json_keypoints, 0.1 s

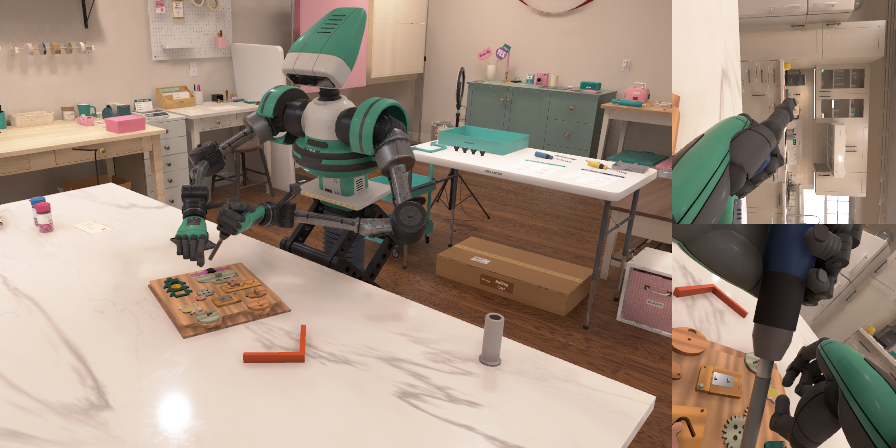R 617 88 97, 22 28 -94, 59 73 35, 3, tips 18 34 106, 19 60 108, 7 44 74, -10 40 66, -21 39 59. L 579 111 272, 67 -54 51, -73 -60 34, 0, tips 66 -95 79, 22 -38 75, 5 -37 74, -11 -31 69, -28 -40 73. Base. Camera 1405 1267 713, -70 -63 -34, -68 74 2
{"right": {"points": [591.1, 55.2, 209.8, 610.3, 80.0, 93.4, 623.7, 96.5, 101.3], "thumb": [17.6, 34.2, 106.0], "index": [18.5, 60.2, 107.8], "middle": [6.6, 43.7, 74.4], "ring": [-10.3, 40.1, 66.0], "little": [-21.0, 39.2, 59.4]}, "left": {"points": [498.2, 176.1, 211.9, 571.6, 105.3, 275.8, 586.2, 117.2, 269.1], "thumb": [65.7, -95.0, 79.4], "index": [21.9, -37.9, 74.9], "middle": [4.9, -36.9, 74.5], "ring": [-10.9, -31.4, 68.8], "little": [-28.2, -40.3, 72.5]}, "base": [0.0, 0.0, 0.000]}

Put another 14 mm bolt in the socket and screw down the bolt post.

{"right": {"points": [590.6, 55.3, 210.1, 609.9, 80.1, 93.8, 623.2, 96.5, 101.6], "thumb": [17.7, 34.3, 106.0], "index": [18.6, 59.4, 107.7], "middle": [6.6, 43.9, 74.0], "ring": [-10.3, 40.1, 65.7], "little": [-20.7, 39.1, 59.4]}, "left": {"points": [494.6, 170.1, 199.6, 559.5, 107.0, 279.0, 575.4, 115.3, 270.1], "thumb": [64.4, -95.2, 79.7], "index": [22.4, -39.0, 69.9], "middle": [5.0, -39.0, 67.7], "ring": [-10.9, -33.7, 63.1], "little": [-28.3, -40.8, 70.6]}}
